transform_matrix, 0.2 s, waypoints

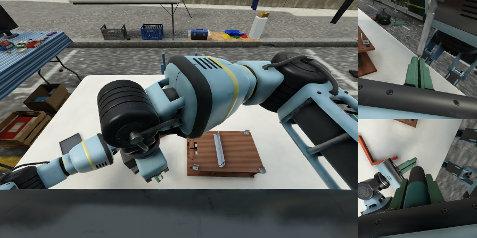R 269 67 272, 1 -1 -100, -87 -50 0, 33. L 278 74 101, -69 -71 -15, -71 70 0, 2. Base. Camera 154 0 613, 62 0 -78, 0 -100 0
right matrix: 0.502 -0.865 0.007 0.269 -0.865 -0.502 -0.010 0.067 0.012 -0.001 -1.000 0.272; gripper: 0.033
left matrix: -0.107 -0.715 -0.691 0.278 -0.107 0.699 -0.707 0.074 0.988 -0.002 -0.151 0.101; gripper: 0.002
base: 0.000 0.000 0.000

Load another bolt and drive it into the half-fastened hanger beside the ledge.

right matrix: 0.501 -0.865 0.007 0.269 -0.865 -0.501 -0.012 0.067 0.014 0.000 -1.000 0.266; gripper: 0.000
left matrix: -0.107 -0.715 -0.691 0.277 -0.107 0.699 -0.707 0.074 0.988 -0.002 -0.151 0.101; gripper: 0.003
